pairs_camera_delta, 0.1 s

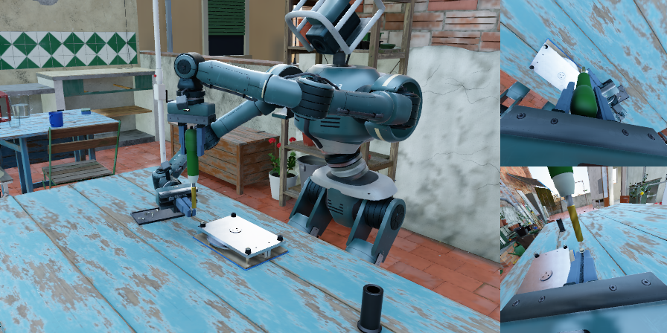R -162 121 1191, 50 38 -78, -86 14 -49, 3. L -145 -41 1116, -1 96 29, -94 -11 32, 34. Base. Camera 567, 1 -96 -30

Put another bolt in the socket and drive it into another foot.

R: position x=+5 y=+0 z=-7 grip=-3 | L: position x=+0 y=-1 z=+0 grip=-34
